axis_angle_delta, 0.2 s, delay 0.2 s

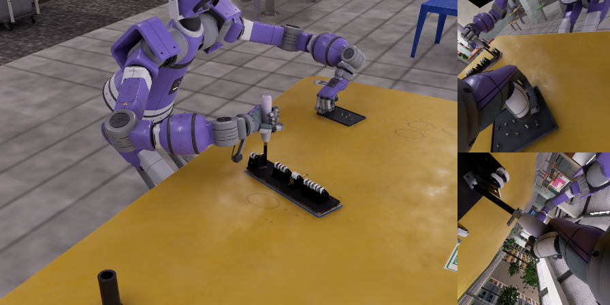R 561 -147 165, 76 64 -7, -64 76 -4, 0, tips 35 64 102, 20 38 67, 6 37 67, -10 35 60. L 495 279 -1, -1 -3 -100, 34 94 -3, 0, tips 18 -41 106, 19 -54 107, 7 -45 63, -10 -43 56. Base. Camera 1275 -1522 905, -49 73 -48, 84 54 -3

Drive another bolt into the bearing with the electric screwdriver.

right position: 0.1 0.1 -0.4; rotation: -0.63 0.78 0.02 0.4; thumb: -0.1 0.1 -0.1; index: 0.1 0.8 -1.1; middle: 0.0 1.0 -0.8; ring: -0.1 0.9 -0.8
left position: 0.0 0.1 -0.3; rotation: 0.99 -0.01 -0.13 0.3; thumb: 0.0 -0.2 -0.1; index: 0.1 0.5 -0.3; middle: 0.0 0.0 0.0; ring: 0.0 0.0 0.0
base: 0.0 0.0 0.0
